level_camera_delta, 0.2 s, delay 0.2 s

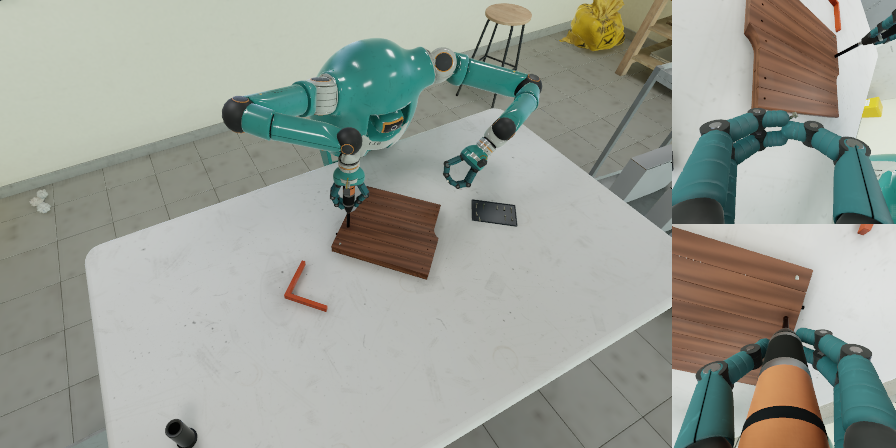R 28 920 852, 2 100 -1, -100 2 5, 25, tips 0 -22 145, 12 21 146, -12 21 146. L 359 959 973, -67 67 -33, -75 -58 33, 0, tips 0 6 129, 12 -3 130, -12 -3 130. Base. Camera 1065, -1 77 64, 100 1 0

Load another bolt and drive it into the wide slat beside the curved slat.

R500508500500500500485t500518493i500487496m500487496 L500501499500500500501t500498500i500502499m500501499
